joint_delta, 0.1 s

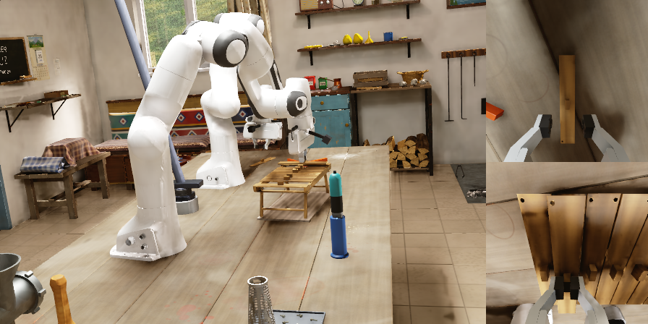R joints 23 30 33 112 -23 44 79, 414 141 144, 0 0 -100, -15 -99 0, 7. L joints -37 13 -39 149 8 41 -15, 130 716 78, -13 -32 -94, -93 37 0, 36. Camera 720 -1784 579, -26 94 -22, 97 24 -9

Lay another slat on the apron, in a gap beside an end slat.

R500501498503498496500493
